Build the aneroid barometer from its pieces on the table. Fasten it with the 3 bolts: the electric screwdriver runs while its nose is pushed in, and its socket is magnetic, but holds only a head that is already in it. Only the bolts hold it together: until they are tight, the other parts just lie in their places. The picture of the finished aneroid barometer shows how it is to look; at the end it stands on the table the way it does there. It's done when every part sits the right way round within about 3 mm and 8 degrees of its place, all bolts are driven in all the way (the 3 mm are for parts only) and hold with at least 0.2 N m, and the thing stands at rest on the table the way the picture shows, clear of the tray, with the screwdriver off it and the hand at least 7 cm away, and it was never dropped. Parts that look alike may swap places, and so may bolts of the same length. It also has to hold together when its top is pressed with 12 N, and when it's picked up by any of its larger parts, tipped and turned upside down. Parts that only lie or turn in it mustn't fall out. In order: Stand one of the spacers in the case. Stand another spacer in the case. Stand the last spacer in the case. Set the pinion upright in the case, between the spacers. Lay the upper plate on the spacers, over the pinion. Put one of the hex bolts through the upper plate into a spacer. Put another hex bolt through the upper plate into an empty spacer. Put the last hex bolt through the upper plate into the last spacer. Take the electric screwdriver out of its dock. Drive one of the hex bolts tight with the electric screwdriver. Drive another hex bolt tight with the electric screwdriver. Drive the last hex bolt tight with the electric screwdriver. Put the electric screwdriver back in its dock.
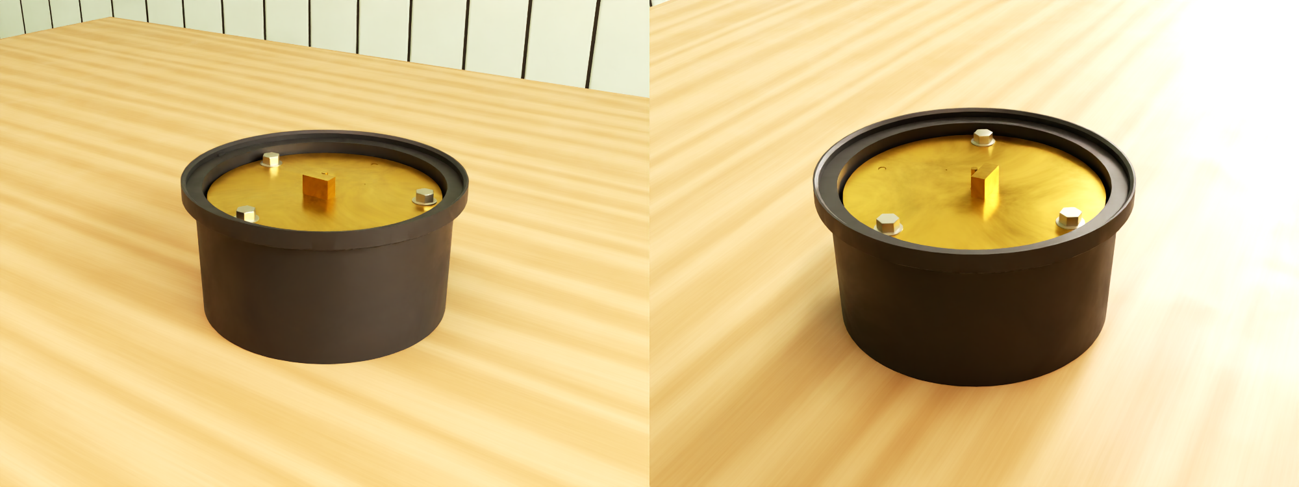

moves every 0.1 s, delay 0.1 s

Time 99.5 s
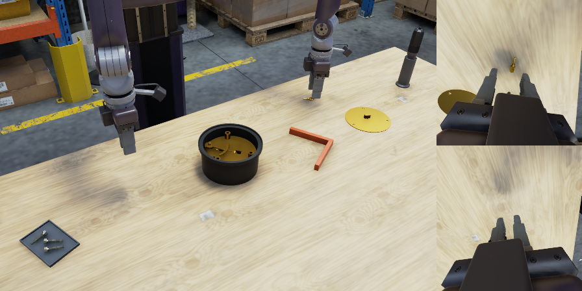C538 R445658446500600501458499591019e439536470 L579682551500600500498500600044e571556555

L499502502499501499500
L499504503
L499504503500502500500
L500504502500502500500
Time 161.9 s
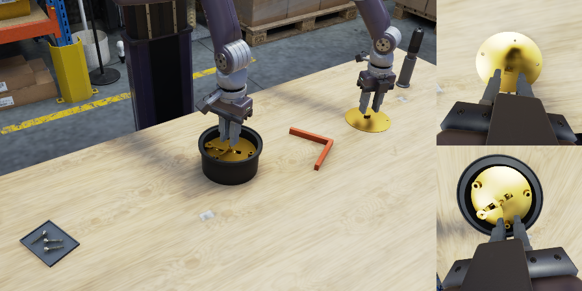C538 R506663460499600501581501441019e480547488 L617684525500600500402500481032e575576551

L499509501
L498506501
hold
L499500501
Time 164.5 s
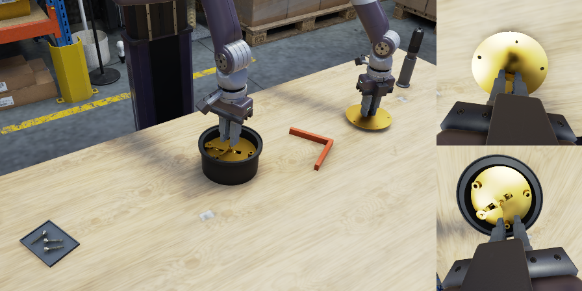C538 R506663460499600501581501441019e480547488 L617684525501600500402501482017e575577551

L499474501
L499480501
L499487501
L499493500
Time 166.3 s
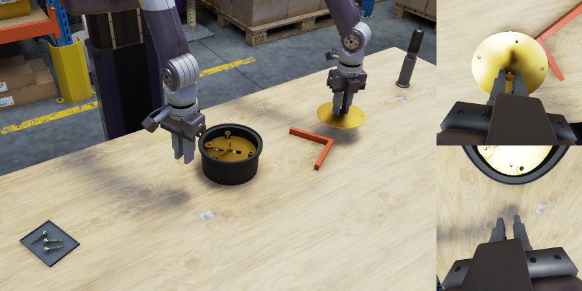C538 R476663442499600501581501442019e453547471 L586674508501600500402501481017e549564535

B500462501
B500476501
hold
hold
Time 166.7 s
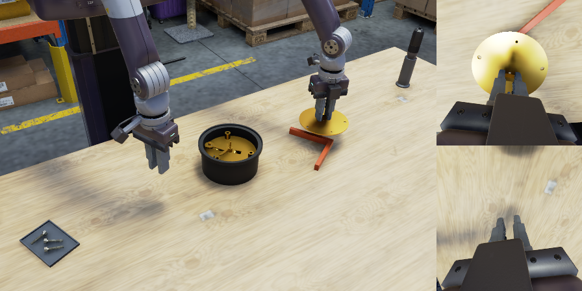C538 R464663434499600501581501442019e440547463 L574673501501600500402501481017e535565526

hold
hold
hold
hold
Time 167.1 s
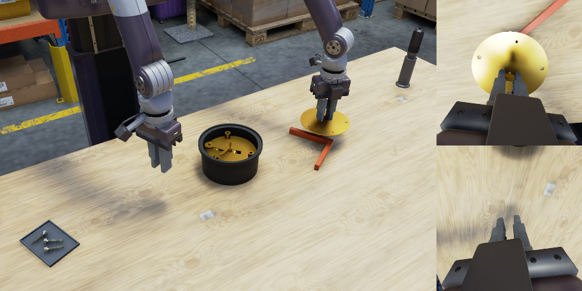C538 R466663435499600501582501442019e439547463 L576674502500600500402500481017e535565526

hold
hold
hold
hold
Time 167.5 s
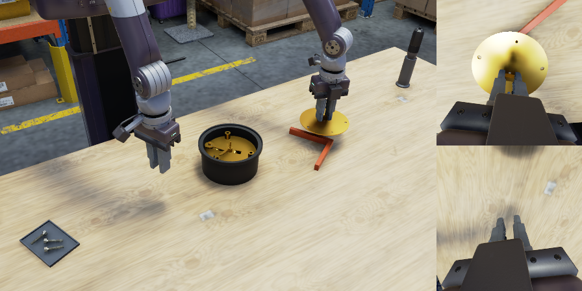C538 R465663435499600501581501442019e439547463 L575674501500600500402500481017e535565526

hold
hold
hold
hold
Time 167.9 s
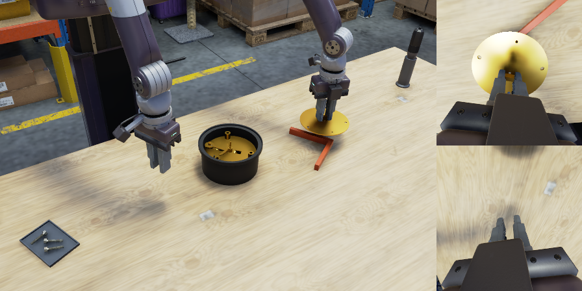C538 R465663435499600501581501442019e439547463 L575674501500600500402500481017e535565526

hold
R495498501500501500500 L494496501500502500500
R490498502500502500500 L488495501500504500500
R481497504500504500500 L479493500500507499500
R472496506500506500500 L470491501500510500500
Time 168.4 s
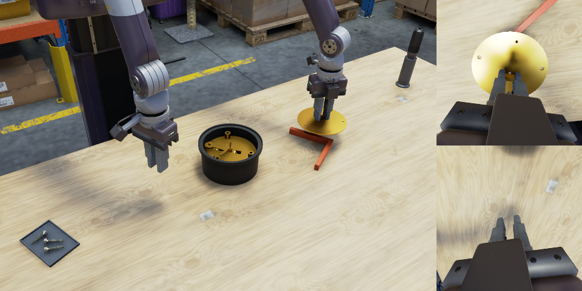C538 R463663435499600501580501441019e439546462 L573673502501600500401501484017e535562526

R465493507500507499500 L462489501500514500500
R461491509500508500500 L455489501501516500500
R462491509500508500500 L451489499501518500500
R466492508500507500500 L450489498500518500500
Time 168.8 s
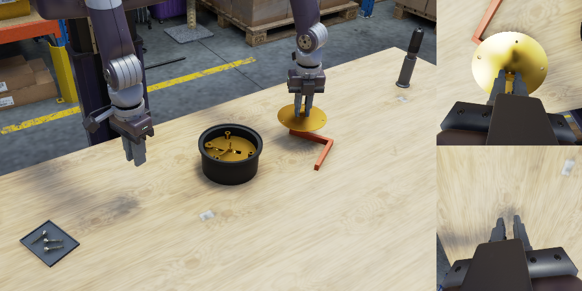C538 R449660438499600501574501432019e433539461 L556670501502600500400502505017e531552522

R475495507500505500500 L451489498500518500500
R483497506500503501500 L452489499501518500500
L452489499501518500500
R497499501 L451488499501519500500
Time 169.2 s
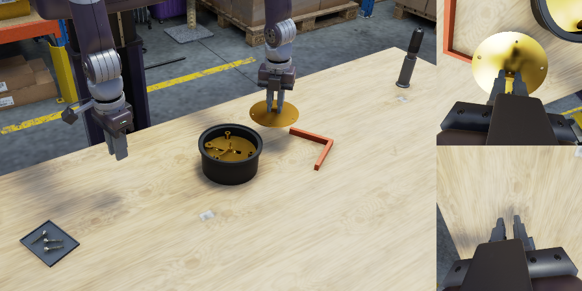C538 R440658441500600500569501428019e427535460 L537666500503600500405503531017e522543516

L450488499501519500500
L450488499501518500500
L449489500501518500500
L448489501501518500500
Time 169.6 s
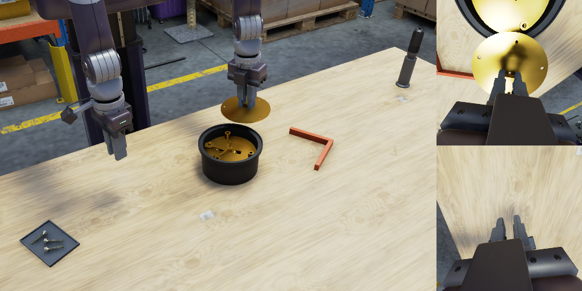C538 R440658441499600501569501428019e427535460 L517661499504600501416503555017e508536511

R499499501 L449489503501518500500
L451489503500518500500
L458491503501516501500
L467492502501513501500
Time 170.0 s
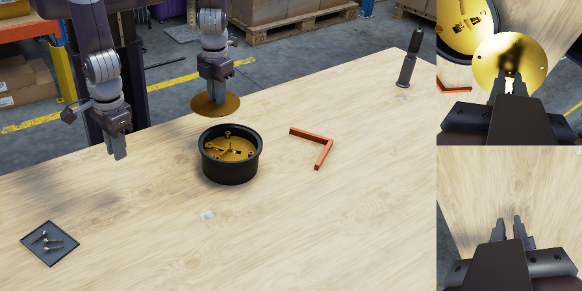C538 R440658441499600501569501428019e427535460 L496657499505600500433503575017e490532513

L477494502501509500500
L485496501500506500500
L492498501
hold
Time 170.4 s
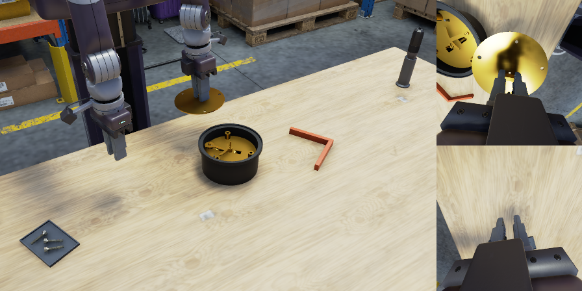C538 R440658441499600501569501428019e427535460 L487655500504600501443502582017e482530512

hold
hold
hold
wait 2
L499498501500501500500
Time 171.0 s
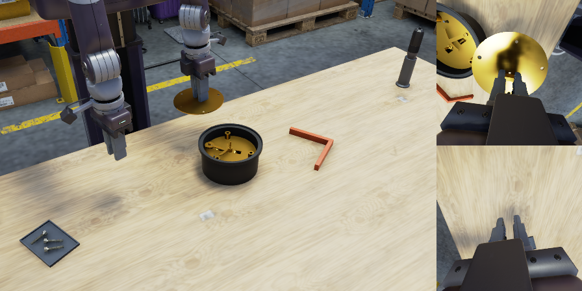C538 R440658441499600501569501428019e427535460 L487655500504600501443501582017e481530512

hold
hold
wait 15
L501499500
L502499498500503500500
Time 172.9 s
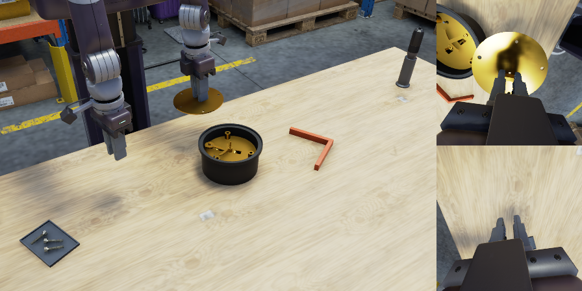C538 R440658441499600501569501428019e427535460 L487655499504600501444501583017e481529512

L504500493500506500500
L507501488499510500500
L511503482499513500500
L515504478500516500500
